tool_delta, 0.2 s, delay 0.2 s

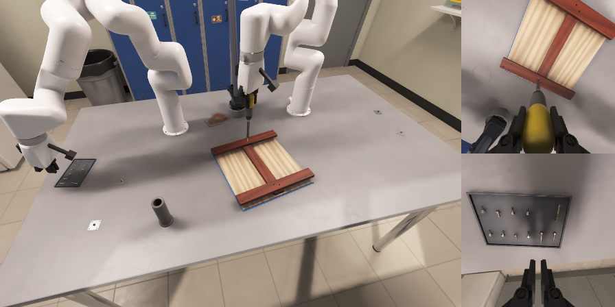R -687 585 525, -23 97 2, 2 3 -100, 8. L 63 415 699, 0 100 0, -64 0 -77, 34. Camera 658, -1 71 71, 100 2 0

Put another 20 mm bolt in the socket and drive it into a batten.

R485503518498496502501 L500500499500500500466
